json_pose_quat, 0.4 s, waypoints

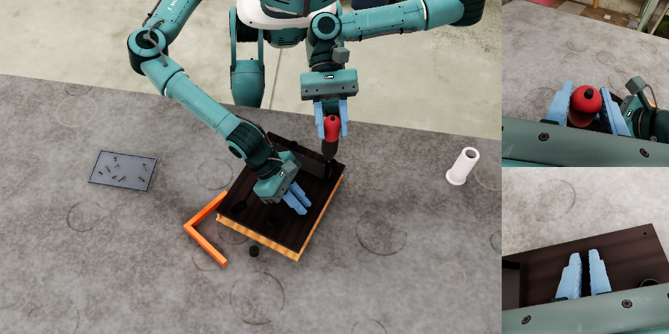R 627 -67 826, 41 58 -71, 82 -57 1, 12. L 567 -15 1014, 88 -1 -47, -6 -99 -9, 34. Base. Camera 1154 -239 1830, -54 6 -84, 10 100 0
{"right": {"position": [0.627, -0.067, 0.826], "rotation": [0.173, -0.819, -0.429, -0.339], "gripper": 0.012}, "left": {"position": [0.567, -0.015, 1.014], "rotation": [0.025, -0.856, 0.050, -0.514], "gripper": 0.034}, "base": [0.000, 0.000, 0.000]}

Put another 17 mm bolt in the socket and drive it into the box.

{"right": {"position": [0.627, -0.067, 0.800], "rotation": [0.168, -0.826, -0.431, -0.322], "gripper": 0.011}, "left": {"position": [0.574, -0.015, 1.013], "rotation": [0.035, -0.855, 0.053, -0.514], "gripper": 0.010}}
